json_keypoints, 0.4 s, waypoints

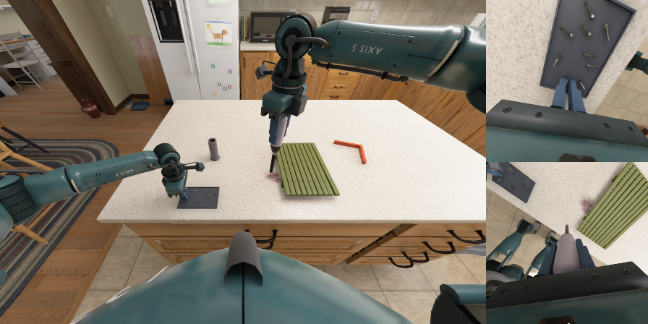R 466 -92 296, 1 0 -100, 75 -66 1, 33. L 462 226 15, 0 0 -100, -99 -10 0, 7. Base. Head 0 45. Camera 111 0 549, 71 0 -71, 0 -100 0
{"right": {"points": [464.6, -92.2, 415.5, 445.7, -74.5, 295.3, 485.6, -109.9, 295.7]}, "left": {"points": [462.4, 226.2, 135.1, 448.3, 224.6, 15.1, 475.5, 227.4, 15.0]}, "base": [0.0, 0.0, 0.000], "head": [0.001, 0.784]}

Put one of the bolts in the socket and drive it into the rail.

{"right": {"points": [464.5, -92.1, 416.5, 458.0, -85.4, 296.5, 473.2, -98.9, 296.6]}, "left": {"points": [462.3, 226.3, 135.0, 451.7, 225.0, 15.1, 472.0, 227.1, 15.0]}, "head": [-0.001, 0.784]}
